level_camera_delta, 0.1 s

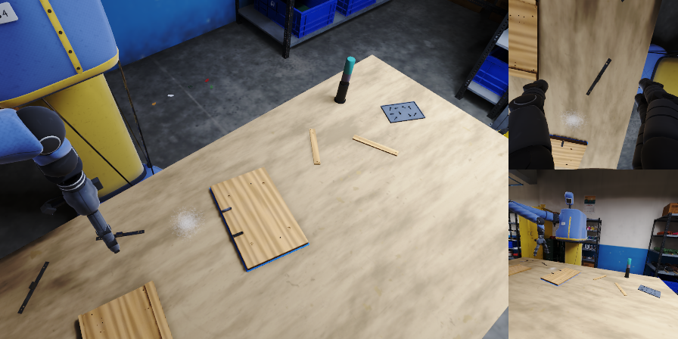R -409 813 431, -2 100 -1, -61 0 80, 152, tips 0 -92 177, 15 90 178, -15 90 178. Base. Camera 954, 0 80 60, 100 -1 0

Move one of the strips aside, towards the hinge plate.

R500510513501495498500t500500500i500500500m500500500 B500500500
